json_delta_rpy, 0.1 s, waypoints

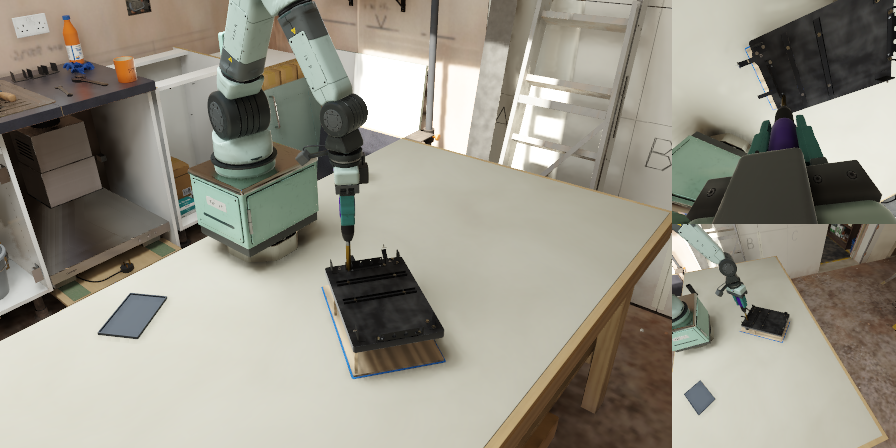R 342 -41 224, 0 1 -100, 69 -72 0, 34. Camera 1074 -875 838, -59 64 -50, 75 66 -3

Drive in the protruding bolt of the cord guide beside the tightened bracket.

{"arm": {"position": {"x": 0.0, "y": 0.0, "z": -1.0}, "rotation": {"roll": -0.1, "pitch": 0.1, "yaw": 0.0}, "grip": 0.00}}
